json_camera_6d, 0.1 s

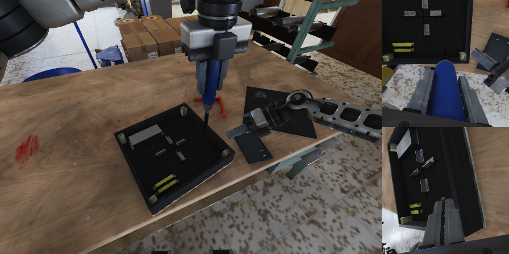R 132 25 532, -77 42 47, 58 16 80, 2. L 42 -91 352, 0 67 75, 94 -26 23, 31. Base. Head -1 48. Camera 1273, 0 -67 -75
{"right": {"position": [0.132, 0.025, 0.532], "rotation": [-0.262, -0.894, 0.363, 0.575, 0.157, 0.803], "gripper": 0.002}, "left": {"position": [0.042, -0.091, 0.352], "rotation": [-0.348, -0.701, 0.623, 0.937, -0.257, 0.235], "gripper": 0.031}, "base": [0.000, 0.000, 0.000], "head": [-0.014, 0.842]}

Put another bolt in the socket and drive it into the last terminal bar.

{"right": {"position": [0.115, 0.027, 0.524], "rotation": [-0.334, -0.937, 0.106, 0.405, -0.041, 0.913], "gripper": 0.000}, "left": {"position": [0.041, -0.091, 0.351], "rotation": [-0.349, -0.701, 0.622, 0.937, -0.258, 0.235], "gripper": 0.000}, "base": [0.000, 0.000, 0.000], "head": [-0.015, 0.842]}
